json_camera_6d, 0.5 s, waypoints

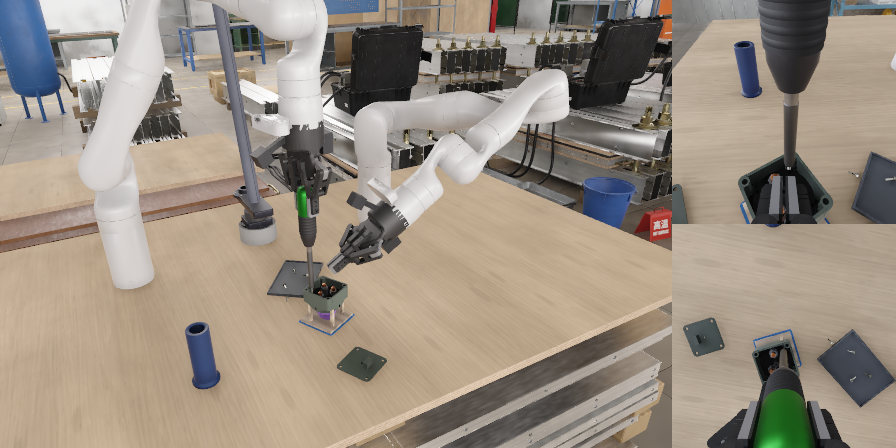R -53 -43 893, 3 90 43, -61 -32 73, 32. L 8 73 967, -75 66 -5, -38 -37 84, 2. Camera 605, -3 -90 -43
{"right": {"position": [-0.053, -0.043, 0.893], "rotation": [-0.795, 0.284, -0.537, -0.606, -0.323, 0.727], "gripper": 0.032}, "left": {"position": [0.008, 0.073, 0.967], "rotation": [-0.534, -0.656, -0.534, -0.384, -0.375, 0.844], "gripper": 0.002}}

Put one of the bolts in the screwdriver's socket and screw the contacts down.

{"right": {"position": [-0.054, -0.037, 0.897], "rotation": [-0.795, 0.283, -0.536, -0.606, -0.322, 0.727], "gripper": 0.000}, "left": {"position": [0.008, 0.073, 0.967], "rotation": [-0.534, -0.656, -0.534, -0.384, -0.375, 0.844], "gripper": 0.007}}
